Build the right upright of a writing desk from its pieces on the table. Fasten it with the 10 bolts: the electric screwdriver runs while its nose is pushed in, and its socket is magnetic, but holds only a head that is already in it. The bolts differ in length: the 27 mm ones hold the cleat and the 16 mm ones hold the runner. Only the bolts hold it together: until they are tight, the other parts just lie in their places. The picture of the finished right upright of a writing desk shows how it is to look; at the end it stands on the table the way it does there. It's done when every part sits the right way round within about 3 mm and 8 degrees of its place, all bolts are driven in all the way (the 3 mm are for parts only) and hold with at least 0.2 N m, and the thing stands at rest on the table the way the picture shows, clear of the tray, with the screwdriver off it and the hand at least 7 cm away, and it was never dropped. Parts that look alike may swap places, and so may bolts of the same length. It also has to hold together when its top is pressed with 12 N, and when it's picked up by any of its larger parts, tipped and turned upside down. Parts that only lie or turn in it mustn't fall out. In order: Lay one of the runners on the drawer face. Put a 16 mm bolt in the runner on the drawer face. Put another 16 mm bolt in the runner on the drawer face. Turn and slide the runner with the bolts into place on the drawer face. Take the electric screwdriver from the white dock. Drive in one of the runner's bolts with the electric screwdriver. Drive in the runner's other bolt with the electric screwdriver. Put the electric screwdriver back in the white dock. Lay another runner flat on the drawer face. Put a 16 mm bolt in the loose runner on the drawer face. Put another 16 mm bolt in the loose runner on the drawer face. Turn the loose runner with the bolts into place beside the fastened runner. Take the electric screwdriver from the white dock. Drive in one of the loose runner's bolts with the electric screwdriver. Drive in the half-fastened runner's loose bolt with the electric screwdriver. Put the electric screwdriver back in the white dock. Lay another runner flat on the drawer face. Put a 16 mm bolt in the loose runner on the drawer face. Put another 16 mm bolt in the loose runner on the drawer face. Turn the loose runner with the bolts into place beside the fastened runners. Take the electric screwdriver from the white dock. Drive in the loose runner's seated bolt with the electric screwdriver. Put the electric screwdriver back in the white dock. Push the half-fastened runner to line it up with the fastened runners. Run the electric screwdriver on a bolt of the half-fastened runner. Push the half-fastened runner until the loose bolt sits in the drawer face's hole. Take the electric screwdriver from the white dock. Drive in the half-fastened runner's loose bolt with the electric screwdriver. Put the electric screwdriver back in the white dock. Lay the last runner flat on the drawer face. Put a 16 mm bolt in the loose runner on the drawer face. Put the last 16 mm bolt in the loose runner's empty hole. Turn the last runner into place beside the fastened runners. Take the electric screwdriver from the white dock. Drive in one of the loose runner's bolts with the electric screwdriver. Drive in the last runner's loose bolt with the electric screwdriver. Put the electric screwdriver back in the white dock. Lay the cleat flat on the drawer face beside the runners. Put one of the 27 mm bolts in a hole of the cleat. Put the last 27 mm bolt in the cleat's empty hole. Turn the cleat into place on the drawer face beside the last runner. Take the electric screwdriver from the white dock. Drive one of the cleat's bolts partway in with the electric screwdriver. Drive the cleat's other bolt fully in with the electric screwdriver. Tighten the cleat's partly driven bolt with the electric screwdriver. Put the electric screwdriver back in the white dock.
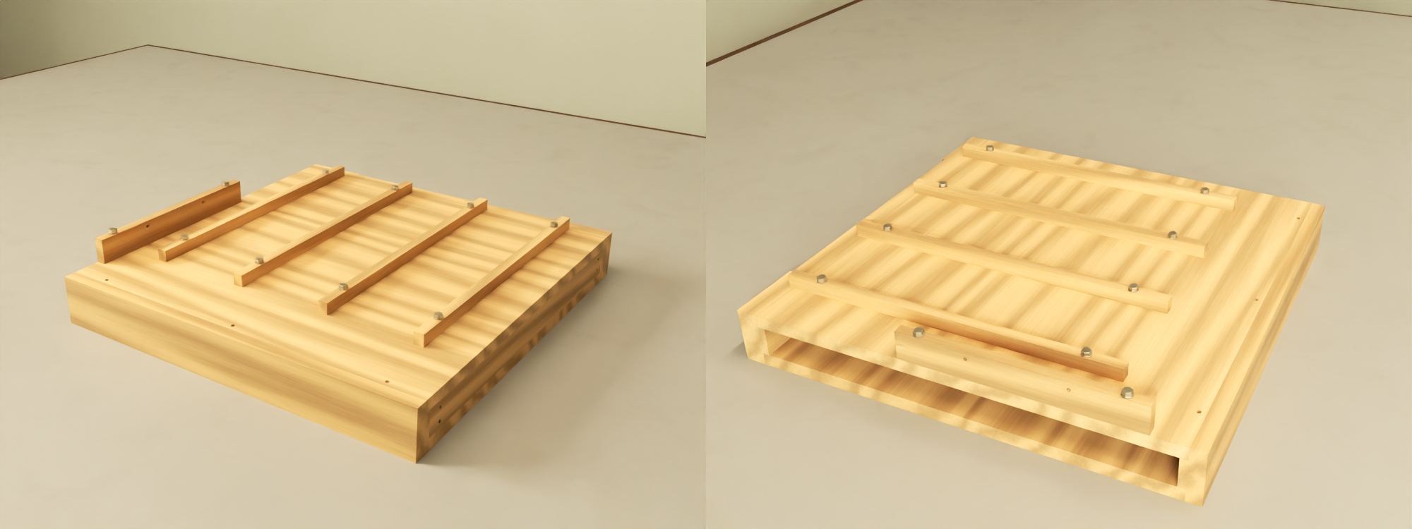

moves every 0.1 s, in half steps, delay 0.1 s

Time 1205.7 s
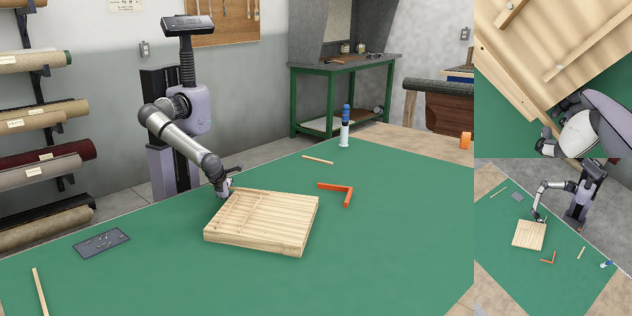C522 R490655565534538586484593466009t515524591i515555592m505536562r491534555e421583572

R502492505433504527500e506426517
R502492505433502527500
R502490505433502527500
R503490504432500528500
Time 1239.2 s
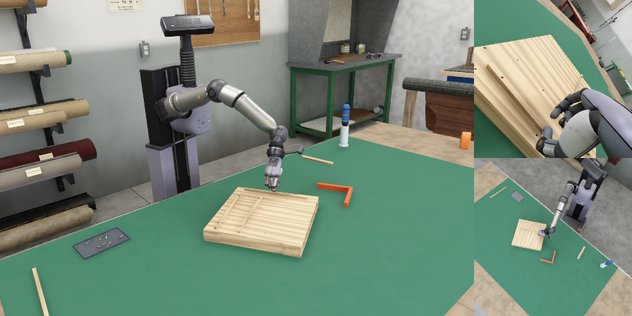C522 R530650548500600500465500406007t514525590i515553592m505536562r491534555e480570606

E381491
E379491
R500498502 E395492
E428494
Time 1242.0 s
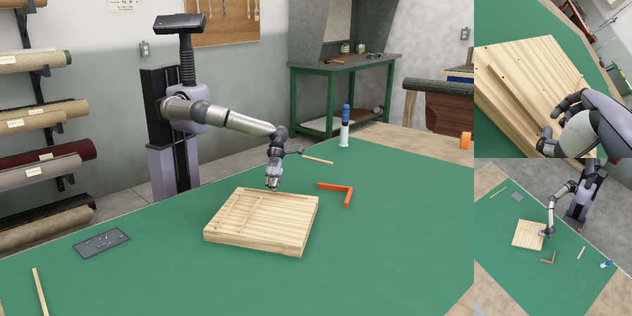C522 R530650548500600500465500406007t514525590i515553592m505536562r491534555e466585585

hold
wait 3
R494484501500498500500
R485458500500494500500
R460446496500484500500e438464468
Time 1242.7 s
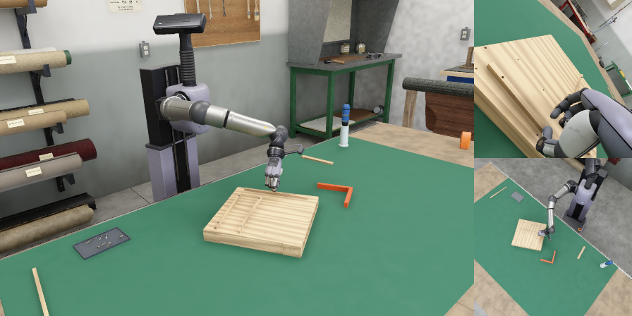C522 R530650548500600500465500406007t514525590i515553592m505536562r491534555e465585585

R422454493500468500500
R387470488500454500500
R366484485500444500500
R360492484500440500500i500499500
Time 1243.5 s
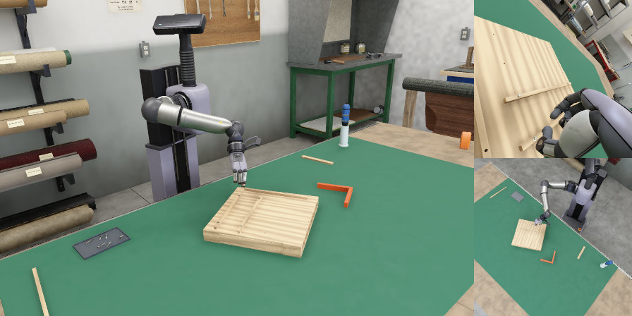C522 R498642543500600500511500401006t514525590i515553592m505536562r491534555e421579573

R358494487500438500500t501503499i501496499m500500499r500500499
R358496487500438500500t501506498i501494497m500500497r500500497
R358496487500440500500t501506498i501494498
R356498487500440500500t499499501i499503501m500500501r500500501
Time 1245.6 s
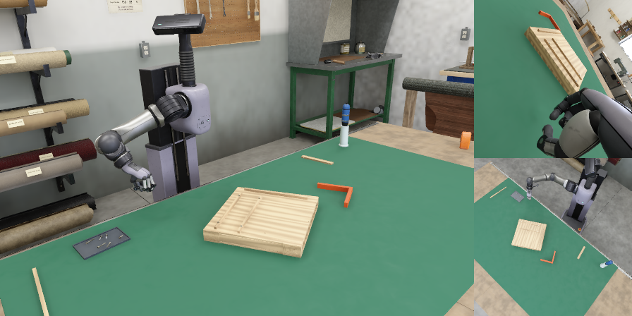C522 R417640534500600500596500472003t514527591i515551591m506536562r491534555e369616604

B496470500
B495459500
B494450500
B493444500
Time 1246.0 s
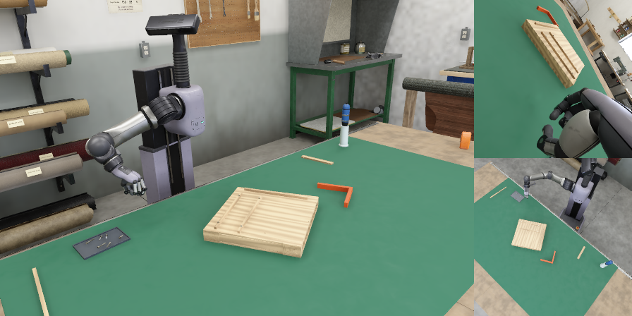C522 R409640525500600500596500472003t514527591i515551591m506536562r491534555e361616595

B493439500
B492435500
B492434500
B492436500
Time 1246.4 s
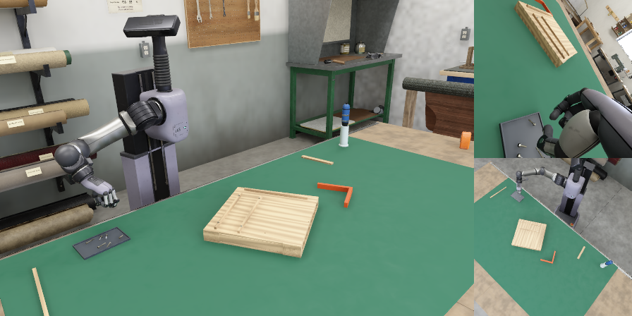C522 R391640506500600500596500472003t514527591i515551591m506536562r491534555e343616576

B493440500
B494445500
B494453500
B495462500
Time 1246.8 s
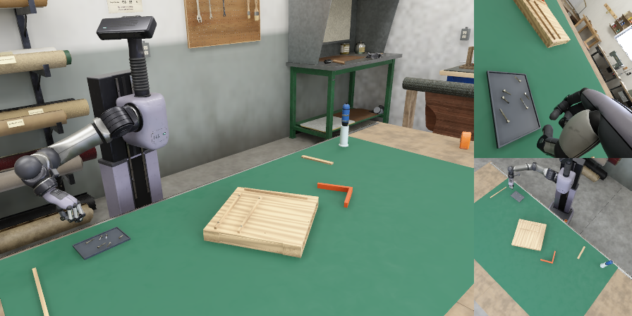C522 R373640486500600500596500472003t514527591i515551591m506536562r491534555e325616557

B497472500
B498483500
hold
hold
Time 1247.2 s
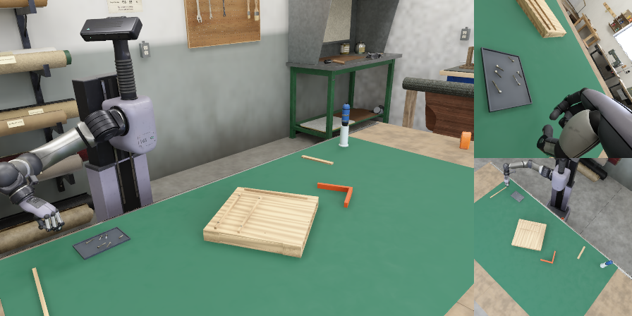C522 R364641476500600500596500472003t514527591i515551591m506536562r491534555e316616547

hold
hold
hold
hold
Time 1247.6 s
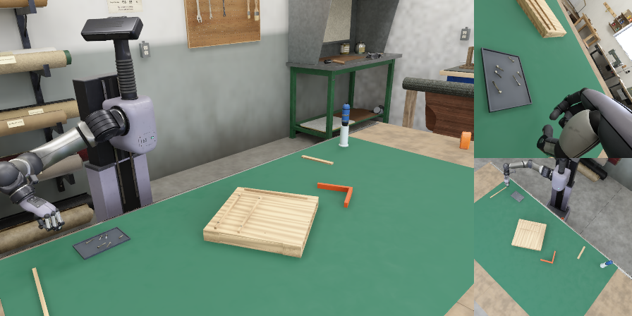C522 R364640477500600500596500472003t514527591i515551591m506536562r491534555e316616547

hold
hold
hold
hold
hold
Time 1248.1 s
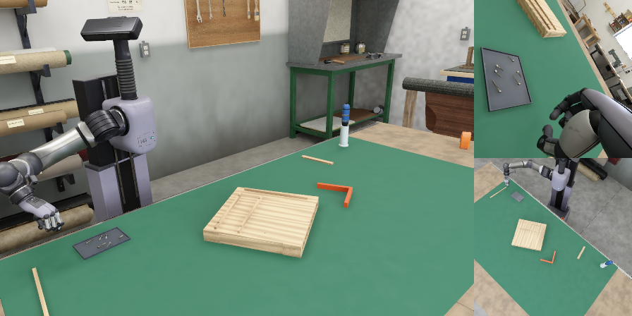C522 R364640477500600500596500472003t514527591i515551591m506536562r491534555e316616547

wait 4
R498500500
R492500500
R490500501
hold
R496500501
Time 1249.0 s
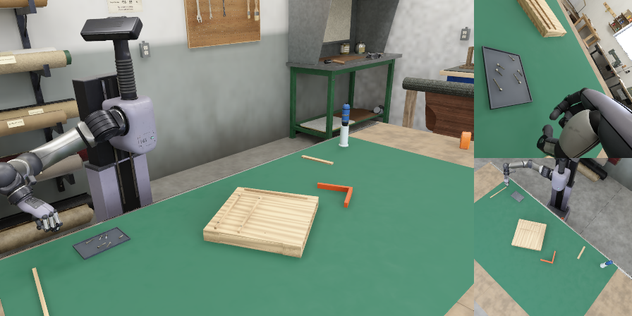C522 R362641477500600500596500472003t514527591i515551591m506536562r491534555e316616547

hold
hold
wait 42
R519500510
R546500525
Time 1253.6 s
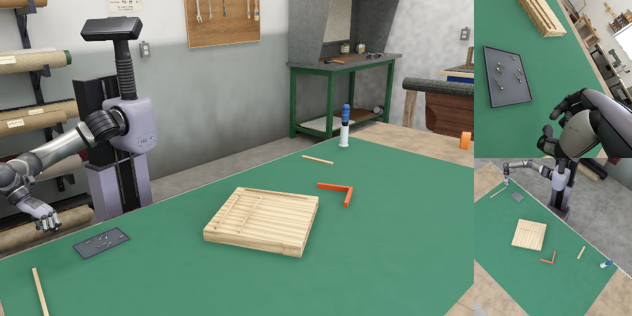C522 R362641477500600500596500472003t514527591i515551591m506536562r491534555e315616548

R575502543
R599502557
R614504566500498500500e502504500
R623506569
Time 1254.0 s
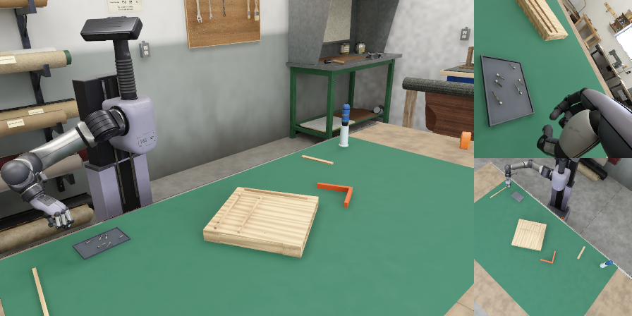C522 R371641482500600500596500472003t514527591i515551591m506536562r491534555e315616548

R627512567
R628520564
R607546553500498500500
R572578539e509498485
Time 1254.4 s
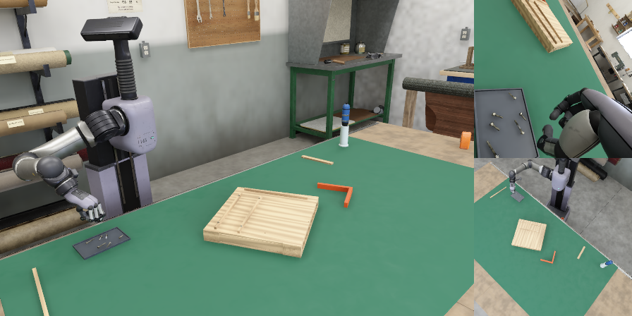C522 R390643492499600499596500473003t514528591i515551591m506536562r491534555e316615546

R539592523
R518586512
R508560506
R503534503
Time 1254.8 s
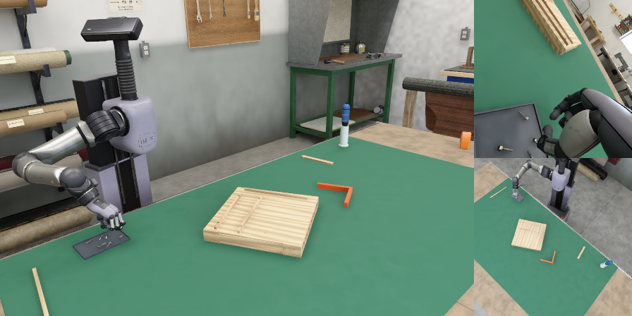C522 R399655496499600500596501473003t514528591i515551591m506536562r491534555e317615544

hold
hold
hold
hold
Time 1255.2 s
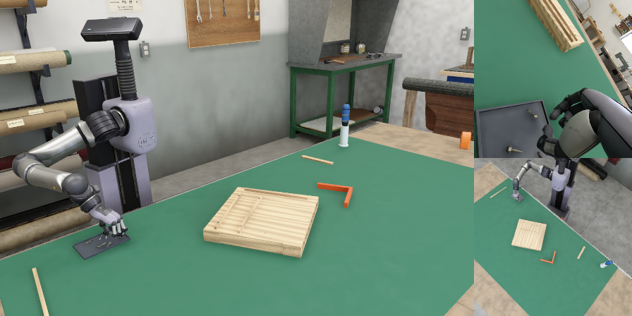C522 R400660497499600500596500473003t514528591i515551591m506536562r491534555e317615544

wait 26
R504502509500496500500
R509506520502490500500
R514512529501488498500
R514518531501486498500
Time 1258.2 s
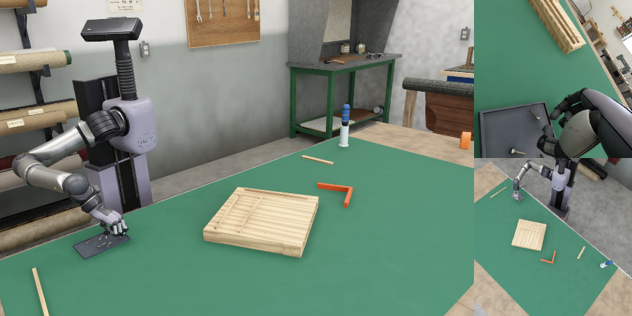C522 R400660498500600500597500476003t514528591i515551591m506536562r491534555e317615544

R510520524
R506520517500494500500
R504516509
hold
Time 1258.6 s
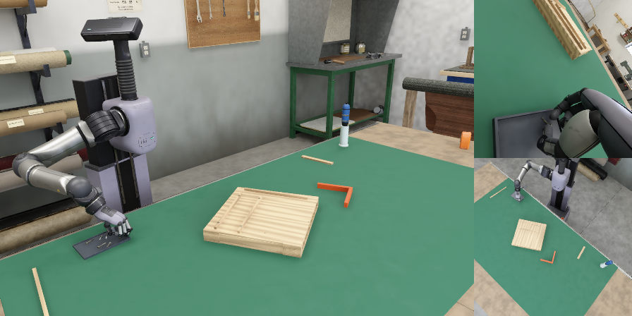C522 R402663502500600500598500481003t514528591i515551591m506536562r491534555e317615545

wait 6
R500500502
hold
hold
R500502502
hold
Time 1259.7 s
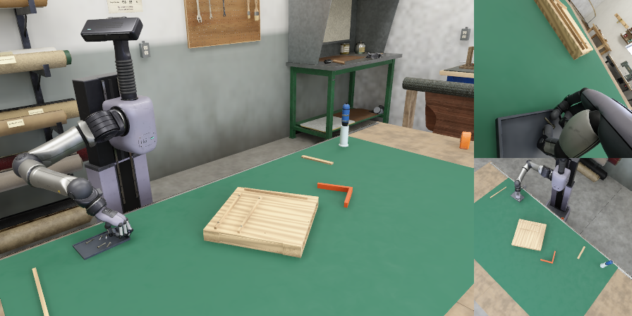C522 R402664502500600500598500481003t514528591i515551591m506536562r491534555e317615545

Rt500501500
Rt501503499i501497499m500500499r500500499
Rt501506498i501495498m500500497r500500497
Rt501506497i501494497
Rt500503499i500497499m500500497
Rt500503499i500497500m500500497r500500498
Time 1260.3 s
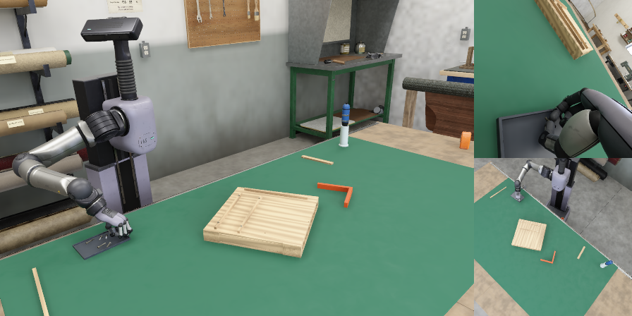C522 R402665502500600500598500481000t515533588i516546589m506536559r491534553e317615545

Rr500500498
Rt500503499i500497499m500500497r500500498
Rr500500498
Rt500502499i500498499m500500498r500501498
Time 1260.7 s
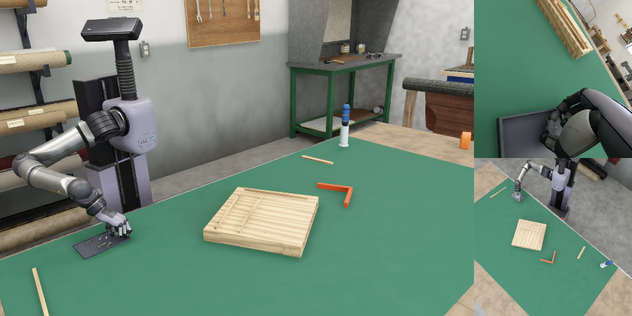C522 R402665502500600500598500481000t515534589i516545590m506537556r491534550e317615545

R502500500t500501500i500499500m500501498
Rm500501499r500501499
Rt500500501i500500501m500500501r500501500
Rt500499501m500500503r500500501
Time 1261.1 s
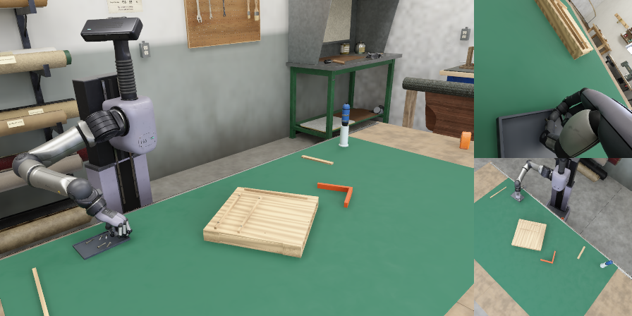C522 R402665502500600500598500481000t515534589i516545590m506537554r491535549e317615545

Rm500500503r500500502
R502502501m500500503r500499503
Rt500502499i500499499m500500503
R502500501t500504499i500498499m500500501
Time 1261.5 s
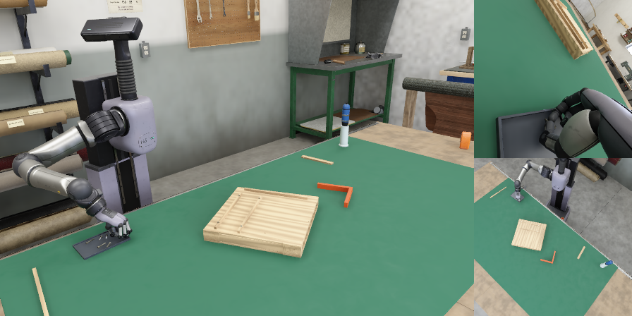C522 R402665502500600500598500481000t515533590i516545591m506537557r491535551e317615545

Rm500500499r500500499
Rt500503499i500497499
Rt501504498i501496498m500500498r500501498
Ri501495498m500500498r500501498
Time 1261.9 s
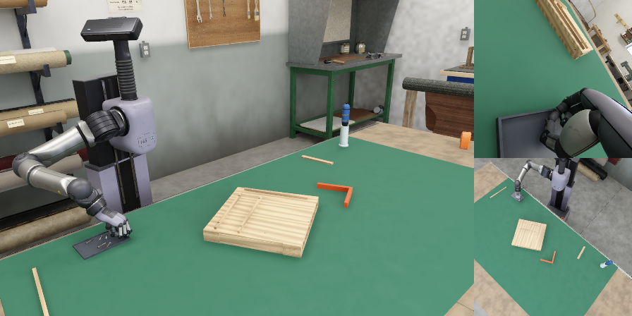C522 R402665502500600500598500481000t515534590i516545591m506537557r491534551e317615545

Rt501505497i501495497m500500497
Rr500501498
hold
Rm500501498r500501498
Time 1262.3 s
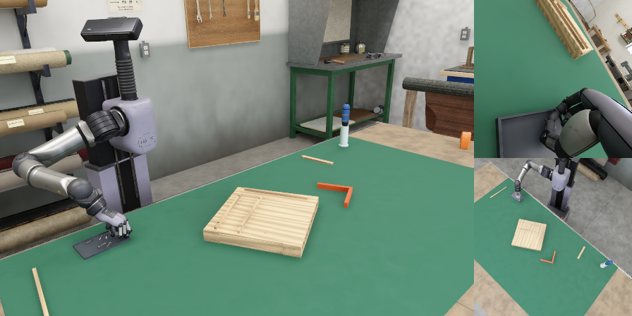C522 R402665502500600500598500481000t515534590i516545591m506537554r491536548e317615545

hold
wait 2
Re498404469
Rt500505498
hold
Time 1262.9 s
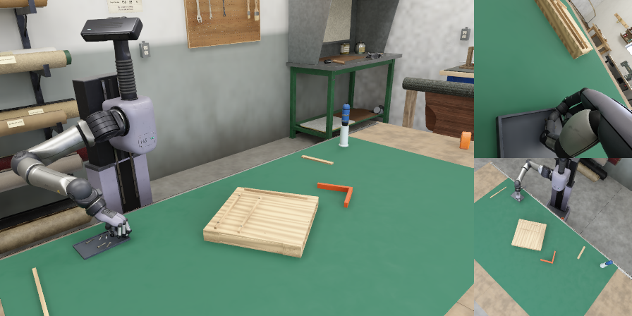C522 R401664502500600500598500481000t515534590i516545591m506538553r491536547e317613544

R507502504
hold
Ri501495497
hold
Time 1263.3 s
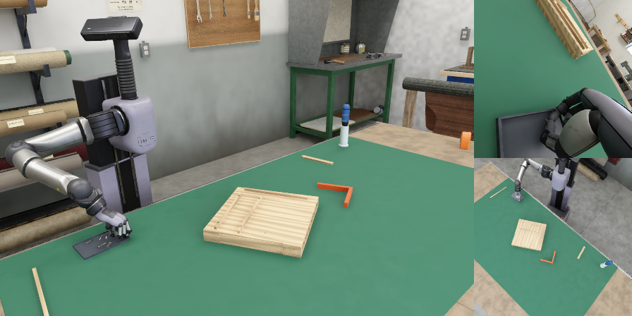C522 R402665502500600500598500481000t515534590i516545591m506538553r491536547e317603541

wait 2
Rt501504499i501496498
Rt501503499i501497498
Rt500502499m500500501
R502498501i500498499r500499501
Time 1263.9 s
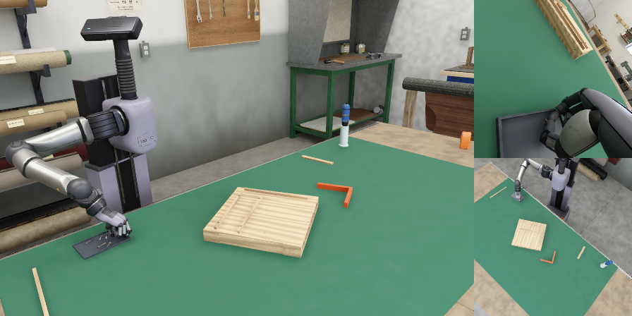C522 R402665502501600500598500481000t515534590i516545591m506538553r491536547e317603541

R502492501t500501500m500499502r500499502
R500484502m500499502
R500476502m500499502r500499502
R500472502m500500502
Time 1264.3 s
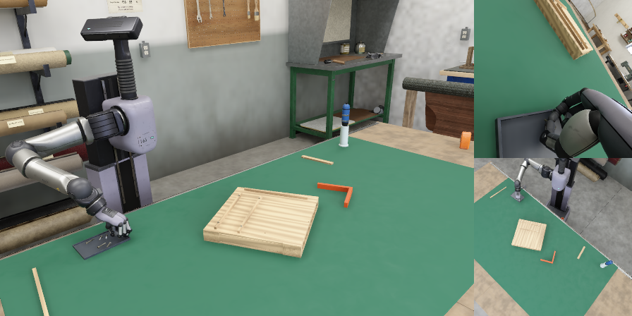C522 R402664502500600500598500481000t515534590i516545591m506537554r491536548e317603541

R500474502r500499502
R500480502m500500502
Ri500499499
hold
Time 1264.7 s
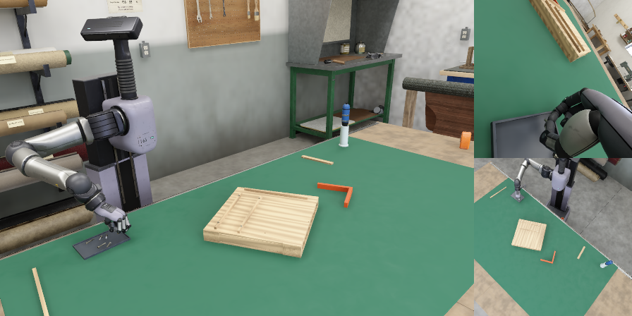C522 R402660502500600500598500481000t515534590i516544591m506537556r491534550e316603542

hold
Rr500500501
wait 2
Rm500500501
hold
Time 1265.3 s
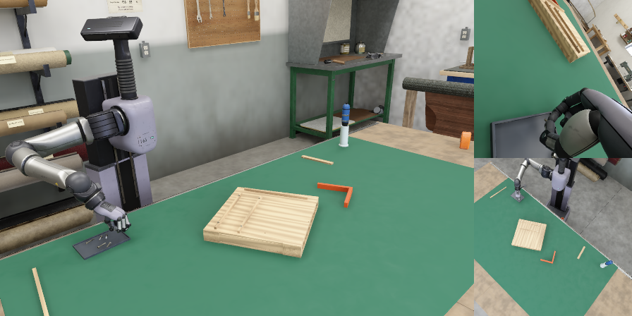C522 R402659502500600500598500481000t515534590i516545591m506537558r491534552e316603542

hold
hold
hold
Ri500499500
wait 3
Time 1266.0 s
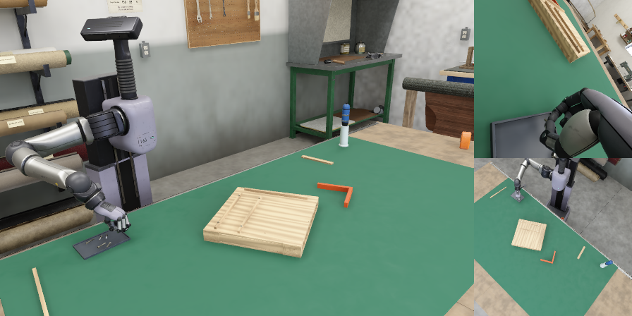C522 R402659502500600500598500481000t515534590i516545591m506537558r491534552e316603542

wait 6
E506500
E529500
E561500
Ri500498499 E593500
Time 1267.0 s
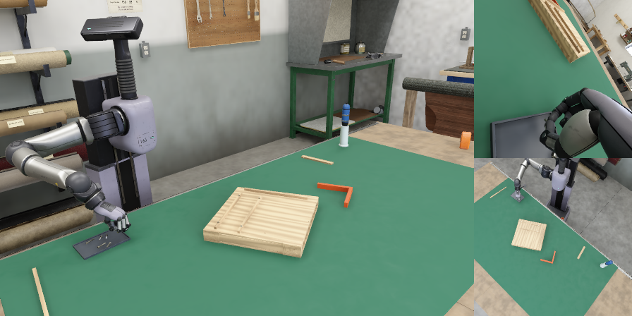C522 R402659502500600500598500481000t515534590i516545591m506537558r491534552e316603542

E612500
E613500
E595500
E561500
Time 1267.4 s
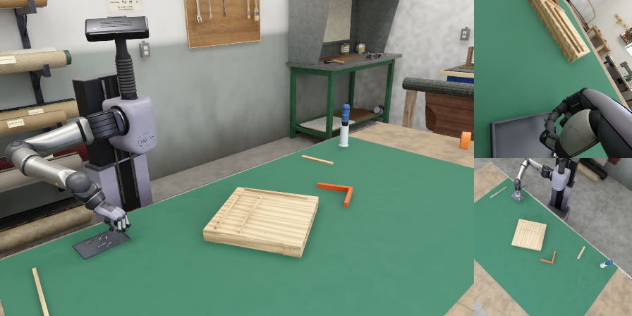C522 R402659502500600500598500481000t515534590i516545591m506537558r491534552e316603542

hold
hold
hold
hold
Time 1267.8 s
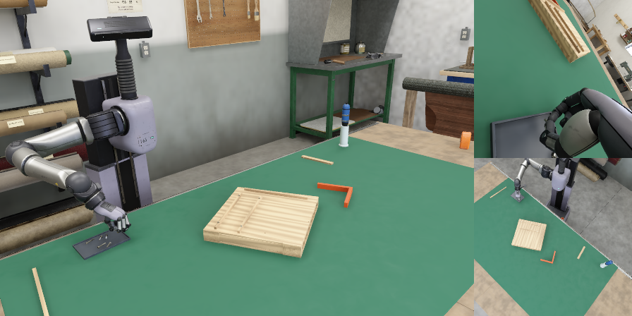C522 R402659502500600500598500481000t515534590i516545591m506537558r491534552e316603542

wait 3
R502498501
R502480501
R501454503
R508426501
R516406498499504502500
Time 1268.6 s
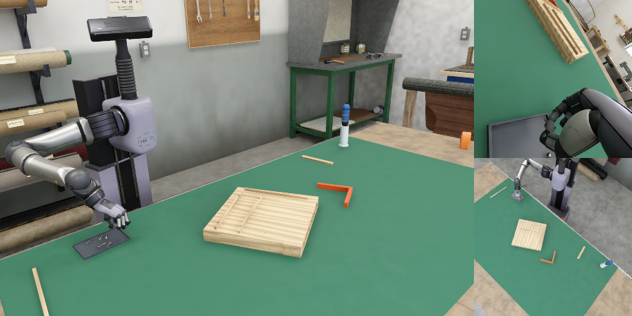C522 R402656503500600500598500481000t515534590i516545591m506537558r491534552e316603542

R538418489496512505500
R563446478491520505500
R581472471489526506500
R590488466488530508500
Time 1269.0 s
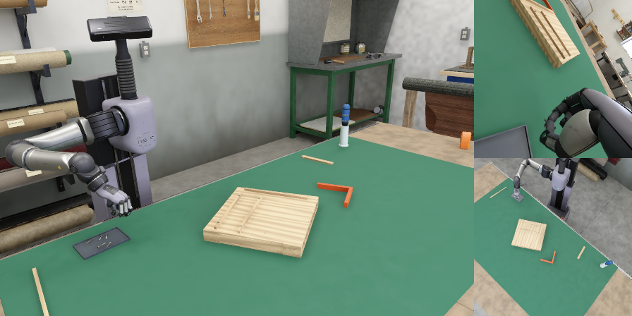C522 R408644500498600498597501475000t515534590i516545591m506537558r491534552e318602539

R590494466488532508500
R589496468486532507500
R589496468486532507500
R590494466486530507500
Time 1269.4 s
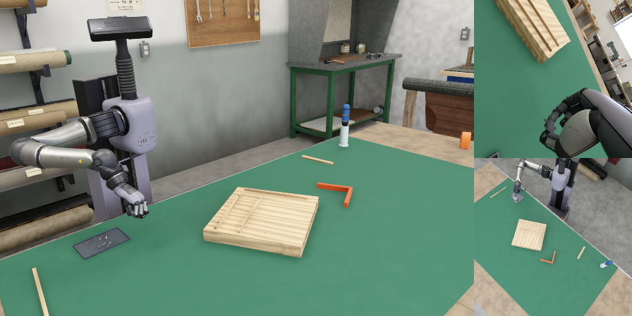C522 R421643494493599492591503459000t515534590i516544591m506537558r491534552e329597528

R593494465486530507500
R593494465486532507500
R593494465486532507500
R590494466486532507500
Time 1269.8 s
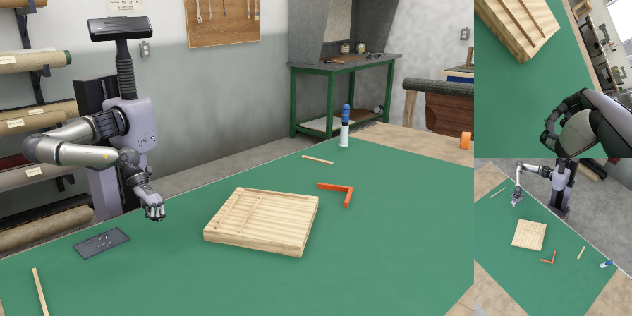C522 R435643488487598487583504444000t515534590i516544591m506537558r491534552e345591519

R590496466486530507500
R590496470486530507500
R587496471486528507500e619490494
R581498475489528506500
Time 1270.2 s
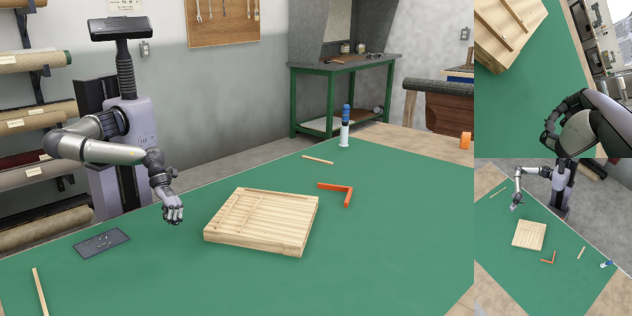C522 R449642483480597483572503430000t515534590i516544591m506537558r491534552e364587515

R558498482489520504500
R535496491
hold
hold
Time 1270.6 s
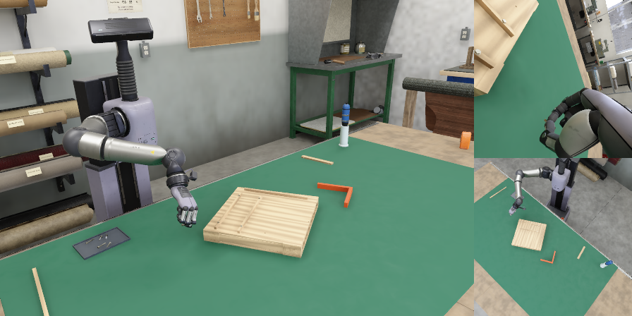C522 R458642480476595481564501423000t515534590i516544591m506537558r491534552e379586515

R501498503
hold
hold
B499500504
B495502516
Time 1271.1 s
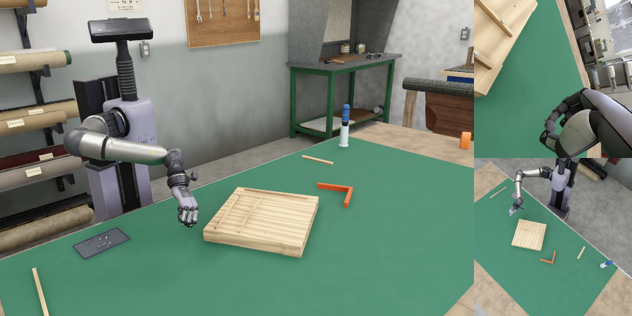C522 R459642480476595481564500423000t515534590i516544591m506537558r491534552e380586515

B490504534
B486505549
B483505558
B483506559
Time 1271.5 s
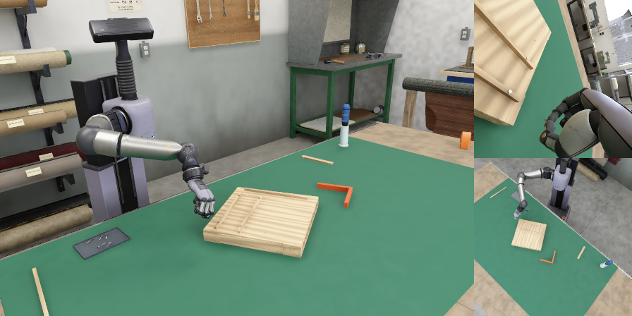C522 R472642493478595478572500431000t515534590i516544591m506537558r491534552e387586519

B484505553
B488504541
B493502524
B497502512
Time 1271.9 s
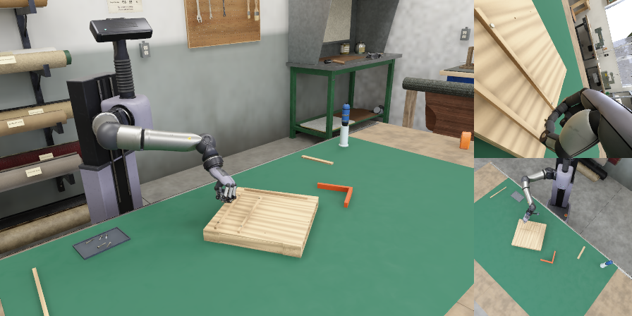C522 R486642513482595475581500442000t515534590i516544591m506537558r491534552e400586527

B496503518
B491506535
R499496507500500500500 B487509551
B485510558
